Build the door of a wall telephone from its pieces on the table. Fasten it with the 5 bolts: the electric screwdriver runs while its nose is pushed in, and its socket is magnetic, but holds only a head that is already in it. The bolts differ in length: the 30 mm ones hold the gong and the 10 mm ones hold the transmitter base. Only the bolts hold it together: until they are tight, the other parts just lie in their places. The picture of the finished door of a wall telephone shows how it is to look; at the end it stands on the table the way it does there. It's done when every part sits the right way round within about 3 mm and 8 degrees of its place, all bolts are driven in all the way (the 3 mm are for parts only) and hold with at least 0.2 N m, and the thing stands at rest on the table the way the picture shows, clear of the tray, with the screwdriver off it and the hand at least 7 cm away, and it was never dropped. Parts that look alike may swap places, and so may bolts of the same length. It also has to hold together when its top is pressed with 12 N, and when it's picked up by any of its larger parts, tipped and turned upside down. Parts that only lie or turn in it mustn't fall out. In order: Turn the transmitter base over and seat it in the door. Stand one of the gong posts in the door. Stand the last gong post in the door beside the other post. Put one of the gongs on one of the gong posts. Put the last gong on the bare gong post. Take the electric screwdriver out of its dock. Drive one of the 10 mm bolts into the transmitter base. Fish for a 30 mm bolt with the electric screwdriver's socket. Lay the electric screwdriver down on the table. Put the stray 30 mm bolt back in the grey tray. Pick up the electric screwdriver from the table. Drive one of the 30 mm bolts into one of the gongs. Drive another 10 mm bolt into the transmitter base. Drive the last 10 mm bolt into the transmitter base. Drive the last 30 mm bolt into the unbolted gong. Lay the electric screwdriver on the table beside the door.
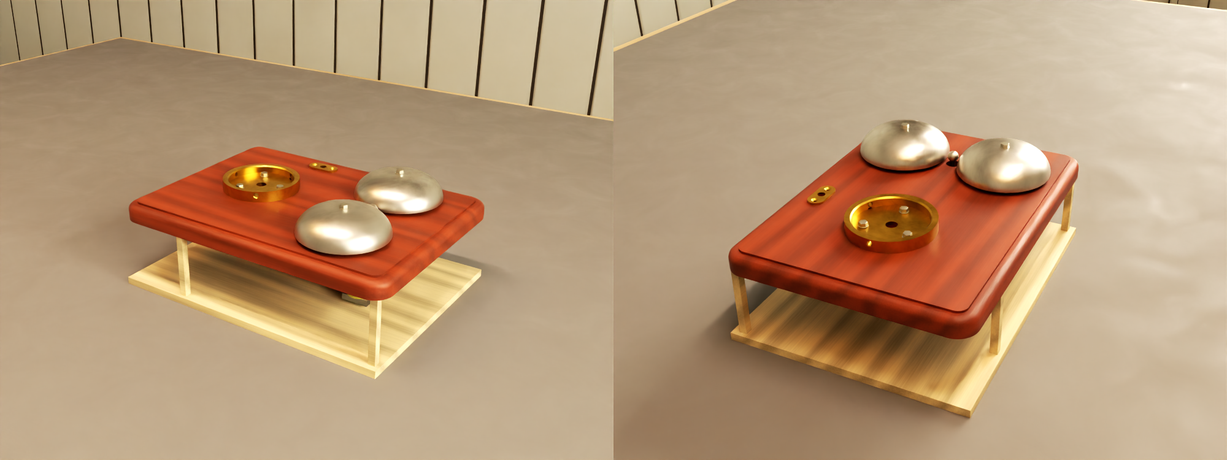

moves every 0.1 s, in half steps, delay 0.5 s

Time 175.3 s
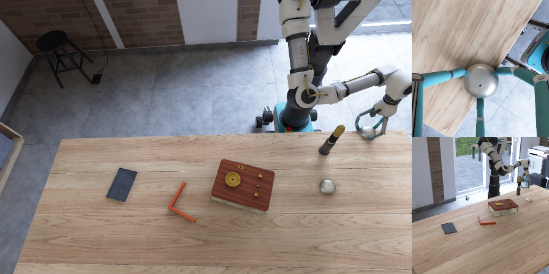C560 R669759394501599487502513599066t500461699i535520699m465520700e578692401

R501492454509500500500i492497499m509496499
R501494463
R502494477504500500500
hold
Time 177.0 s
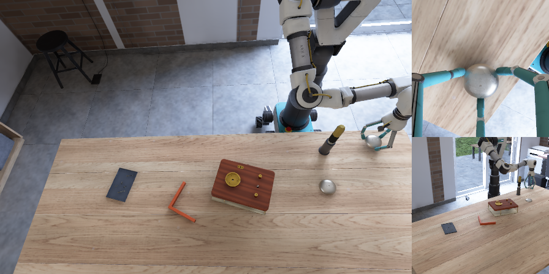C560 R669756379501600498502502600066t500461699i534520699m466520699e578686396

R452444445502504501500
R443438437502504501500
R437432431500506500500
R430432428499506502500
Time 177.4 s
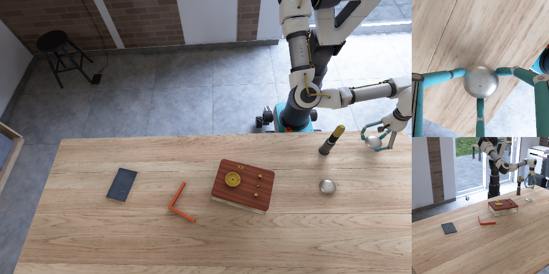C560 R667752376501600498503502600066t500461699i534520699m465520700e575684395

R426432426499506502500m509497499
R423434427502506501500
R418436429502506501500i492496499e439450483
R413440431502506501500e431436482
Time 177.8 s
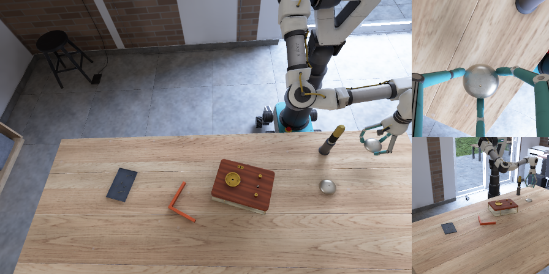C560 R659744368501600498505502600066t500461699i534520699m465520700e569680392

R411442431500506500500
R407450433500506500500
R406454435500506500500
R403460438500506500500
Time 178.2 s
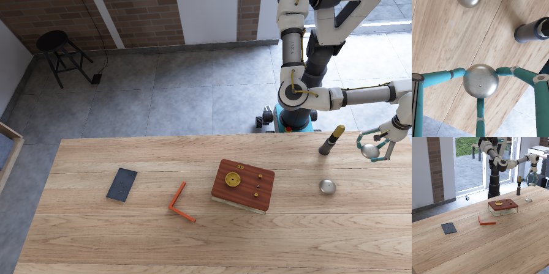C560 R647733356501600498509502600066t500461699i534520699m466520700e561673388

R400464441499506502500
R395472445499506502500
R393478446499506502500
R391482450500506500500
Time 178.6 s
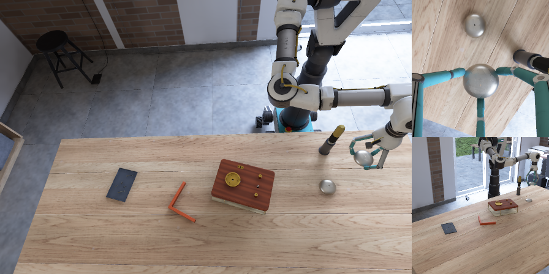C560 R632724344501600499512501599066t500461699i534520700m466520700e550664386

R390486452500506500500
R387492455500506500500
R384498460500506500500i491497498
R382506466502506501500
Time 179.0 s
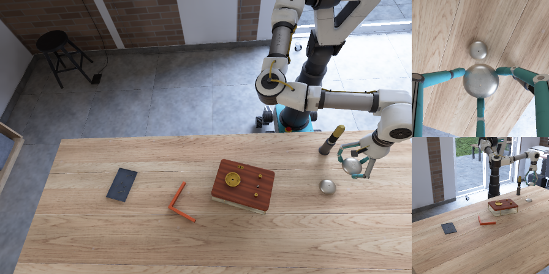C560 R616719334501600499515501599066t500461699i534520700m466521700e540660387

R382510470499508502500m508496499
R381516472499508502500
R381520476499506502500i492497499e450492528
R379524480500506500500
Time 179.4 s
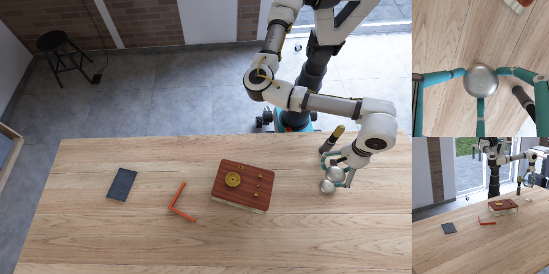C560 R597717326501600499519501598066t500461699i534520700m466521700e530657390

R382528483500506500500
R382532488500506500500
R386536490499506502500
R391536494499506502500
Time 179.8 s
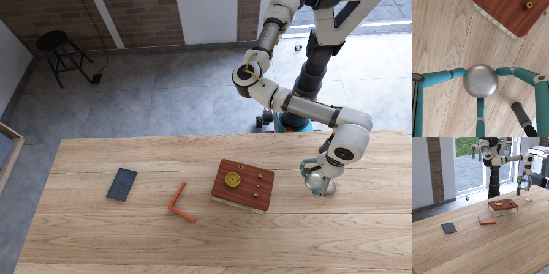C560 R580718321501600499522500598066t500461699i534520699m466520700e522656395

R398536497499506502500m509496498
R410532500
R420528501500504500500i492496499
R436524501m508497499
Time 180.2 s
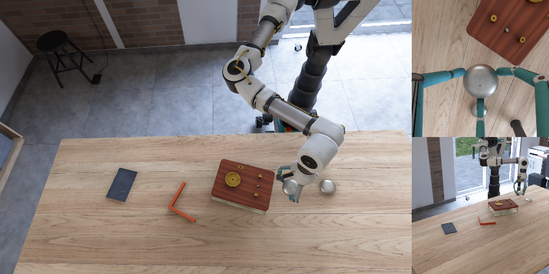C560 R558724317501600500526500597066t500461699i534521699m465520700e514655400

R448520503500504500500
R462516502
R474510504
R485504504
